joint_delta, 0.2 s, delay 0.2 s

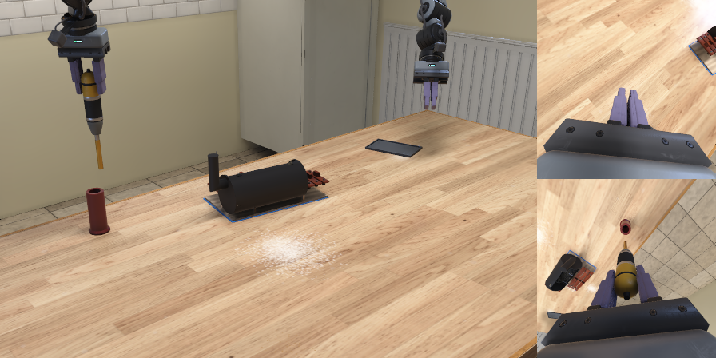R joints 80 106 -111 95 -66 5 -57, 182 -639 326, -9 9 -99, -70 -72 0, 35. L joints 32 61 -86 96 -8 -6 -130, 409 250 173, 42 -48 -77, -76 -65 -1, 8. Torso joints 671. Base. Camera 1435 -1183 647, -71 59 -38, 64 77 -1

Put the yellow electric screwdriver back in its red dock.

R471451491427545525489465 L503507502512496496503501 T494 B500500500
